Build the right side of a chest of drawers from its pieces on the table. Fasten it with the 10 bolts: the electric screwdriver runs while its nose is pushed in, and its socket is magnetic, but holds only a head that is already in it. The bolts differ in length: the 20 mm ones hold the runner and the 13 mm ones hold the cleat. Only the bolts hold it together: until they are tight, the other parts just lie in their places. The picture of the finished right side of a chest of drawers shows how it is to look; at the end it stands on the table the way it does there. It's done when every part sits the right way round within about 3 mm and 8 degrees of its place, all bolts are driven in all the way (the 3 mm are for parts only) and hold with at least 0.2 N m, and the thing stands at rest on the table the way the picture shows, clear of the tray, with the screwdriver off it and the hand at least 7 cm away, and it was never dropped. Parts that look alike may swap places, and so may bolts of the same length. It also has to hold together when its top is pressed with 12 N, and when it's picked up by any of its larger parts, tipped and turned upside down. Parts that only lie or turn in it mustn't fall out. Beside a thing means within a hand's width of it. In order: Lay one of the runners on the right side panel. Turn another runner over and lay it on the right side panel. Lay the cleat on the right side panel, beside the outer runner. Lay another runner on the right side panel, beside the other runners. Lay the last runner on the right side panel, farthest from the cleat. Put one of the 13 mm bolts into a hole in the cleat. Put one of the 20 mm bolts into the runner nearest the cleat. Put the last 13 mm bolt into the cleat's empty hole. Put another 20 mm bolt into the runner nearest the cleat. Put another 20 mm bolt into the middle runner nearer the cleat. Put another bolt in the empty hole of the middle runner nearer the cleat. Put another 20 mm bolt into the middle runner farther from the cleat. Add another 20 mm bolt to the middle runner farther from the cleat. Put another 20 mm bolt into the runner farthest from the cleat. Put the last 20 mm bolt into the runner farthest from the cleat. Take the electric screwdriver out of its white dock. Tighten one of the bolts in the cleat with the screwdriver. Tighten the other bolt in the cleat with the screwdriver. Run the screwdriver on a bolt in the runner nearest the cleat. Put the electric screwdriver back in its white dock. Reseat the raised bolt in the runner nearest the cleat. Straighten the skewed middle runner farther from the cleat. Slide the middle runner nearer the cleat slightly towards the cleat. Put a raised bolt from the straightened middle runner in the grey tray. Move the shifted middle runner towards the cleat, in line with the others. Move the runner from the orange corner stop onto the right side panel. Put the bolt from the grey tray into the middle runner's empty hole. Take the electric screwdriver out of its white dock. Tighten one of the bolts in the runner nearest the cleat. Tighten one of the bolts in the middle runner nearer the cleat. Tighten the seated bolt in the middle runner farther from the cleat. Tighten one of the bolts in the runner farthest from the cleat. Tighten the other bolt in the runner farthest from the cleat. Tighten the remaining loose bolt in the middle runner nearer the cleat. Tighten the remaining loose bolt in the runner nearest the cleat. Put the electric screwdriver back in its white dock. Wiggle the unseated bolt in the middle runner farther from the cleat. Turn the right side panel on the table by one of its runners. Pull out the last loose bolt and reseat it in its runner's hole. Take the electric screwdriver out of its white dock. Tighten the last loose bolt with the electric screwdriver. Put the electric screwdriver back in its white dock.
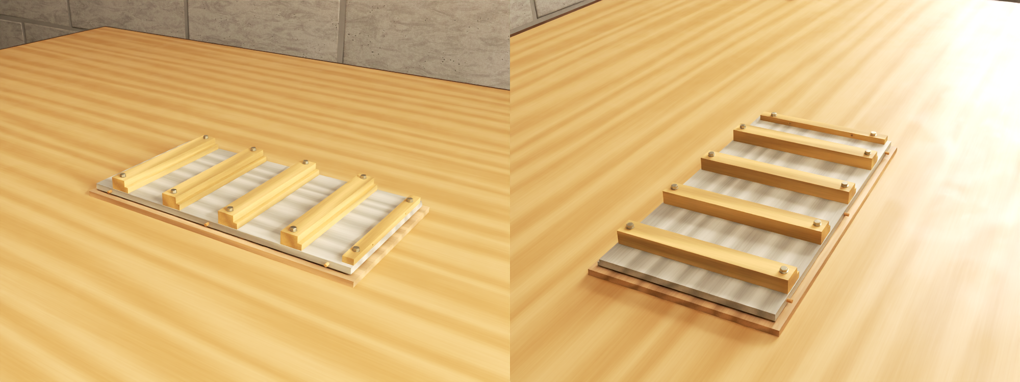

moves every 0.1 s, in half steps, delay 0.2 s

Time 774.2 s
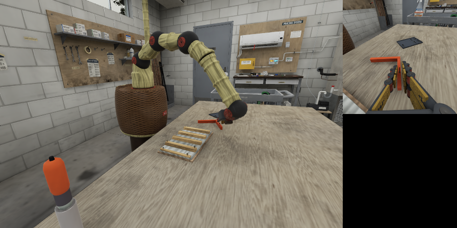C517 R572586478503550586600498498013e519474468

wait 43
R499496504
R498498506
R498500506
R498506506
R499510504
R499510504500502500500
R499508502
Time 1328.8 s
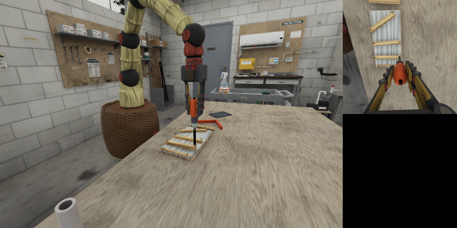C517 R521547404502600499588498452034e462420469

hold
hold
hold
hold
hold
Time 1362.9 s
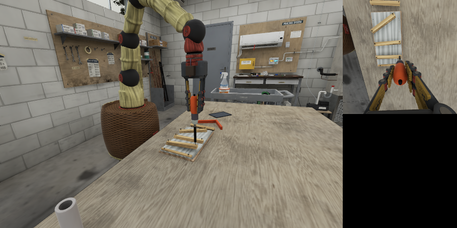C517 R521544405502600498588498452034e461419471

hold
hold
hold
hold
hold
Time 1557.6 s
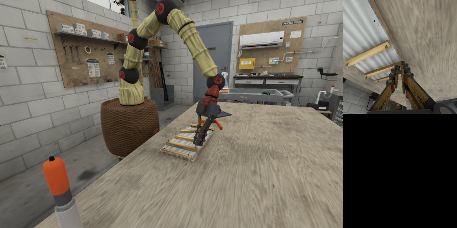C517 R526585407467589468566497425006e494440464

R499498502
hold
R497498501
hold
R498498499
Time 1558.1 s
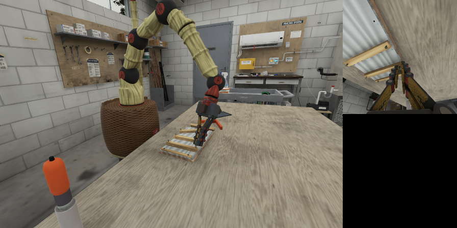C517 R526585407467589468566497425006e494440464

hold
R500500500
hold
R499498502
hold
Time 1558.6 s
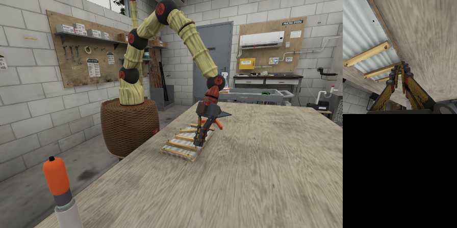C517 R526585407467589469566497425006e494440464

hold
hold
hold
hold
hold
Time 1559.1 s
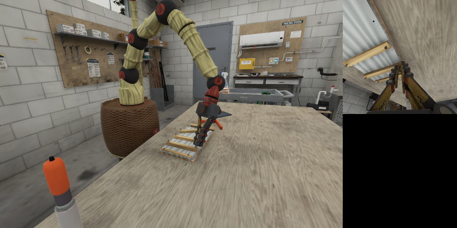C517 R526585407467589468566497425006e494440464

hold
hold
hold
hold
hold
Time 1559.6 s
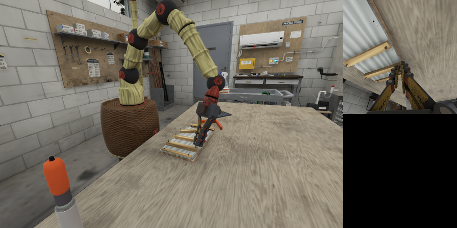C517 R526585407467589468566497425006e494440464

hold
hold
hold
R497498501
R497502501
R497504501
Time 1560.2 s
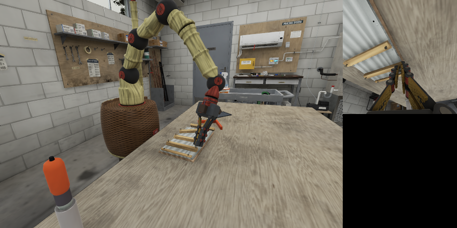C517 R526585407467589468566497425006e494440464

R498504499
R498502499500500500514
R497500501500500500507
hold
R497496501
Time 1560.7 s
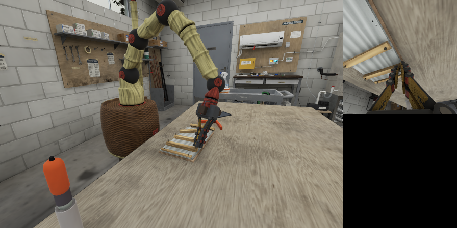C517 R526587407467589468566497425006e495441463

hold
R498494499
R500488500500500500505
R499480502
R497474501500500500517
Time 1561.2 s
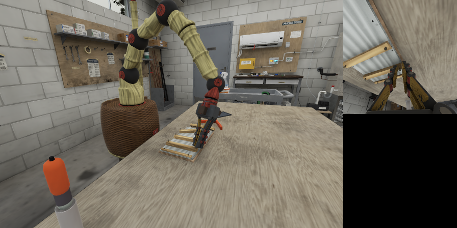C517 R525587407467589468566497425013e494441463

R497468501
R497464501
R499464502
R500466500
R500474500
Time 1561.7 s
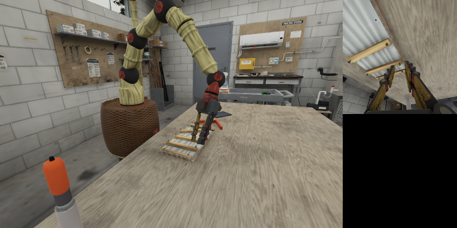C517 R525580407467589468566497425030e492437465

R497482501
R497488501
hold
hold
hold
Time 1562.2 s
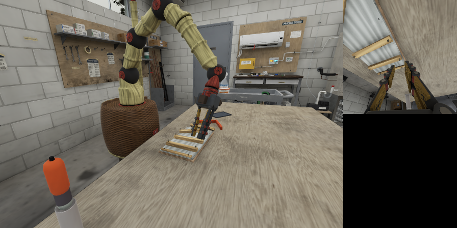C517 R526575407467589469566498425030e489434467

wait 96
R499496502501500498496
R502494507504494495500
R503490514507488492492
R507486526514480486500
R510484536522470481500
R513480545529458481500
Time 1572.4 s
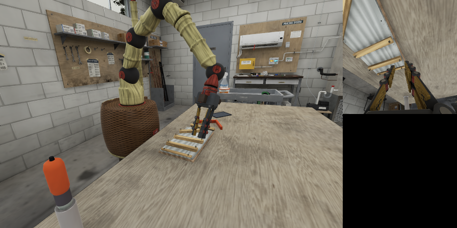C517 R526574408471591470569497427030e487432468

R515482551531446482500
R518486549527434487500
R515490544520426493500
R513494539514420497500
R510498536509416499500
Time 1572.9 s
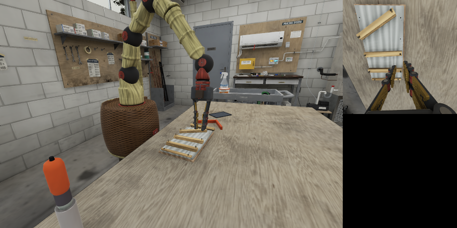C517 R530570420495599485593499462022e477424471

R511496534506412500500
R510496536506412502500
R510496536504412501500
R510498536504412501500
R508496535504412501500
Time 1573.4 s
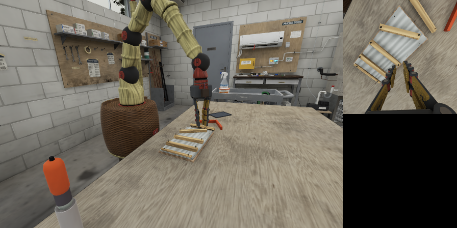C517 R533570430504600493593499538022e475421474

R508496535503412503500
R508498535503412503500
R509500538503414503500
R511506545501416503500
R514512553500418500500
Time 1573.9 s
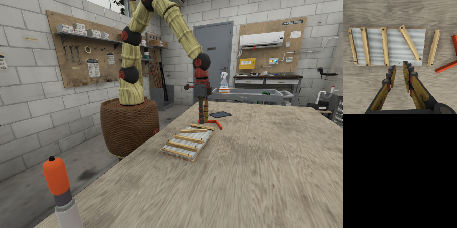C517 R536570439505600499536500593022e476421477

R517518558501426498500
R517522556501438496500
R514526546501454496500
R509526533501470496500
R504520519503484497500
